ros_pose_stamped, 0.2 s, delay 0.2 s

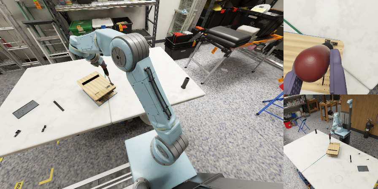R 623 208 294, 35 -38 -86, -66 -75 6, 34. Base. Camera 10 157 674, 59 -21 -78, -34 -94 0
pose: {position: {x: 0.6227, y: 0.2075, z: 0.2936}, orientation: {x: 0.904, y: -0.333, z: 0.238, w: 0.123}}
gripper: {position: 0.0338}
base: {forward: 0.0000, left: 0.0000, turn_left: 0.000}

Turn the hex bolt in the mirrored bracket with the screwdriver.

pose: {position: {x: 0.6329, y: 0.2292, z: 0.2907}, orientation: {x: 0.903, y: -0.317, z: 0.230, w: 0.177}}
gripper: {position: 0.0250}
base: {forward: -0.0001, left: 0.0001, turn_left: 0.000}
